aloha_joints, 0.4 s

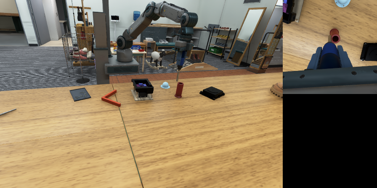R joints 56 45 -28 62 20 78 -16, 276 -593 231, -1 1 -100, 90 43 0, 33. Torso joints 455. Base. Camera -208 -1335 458, 28 84 -47, 95 -29 6
[0.970, 0.779, -0.496, 1.075, 0.343, 1.370, -0.280, 0.30, 0.455, 0.000, 0.000, 0.000]

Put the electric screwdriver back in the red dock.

[0.959, 0.826, -0.495, 0.985, 0.362, 1.407, -0.189, 0.21, 0.455, 0.000, 0.000, 0.000]
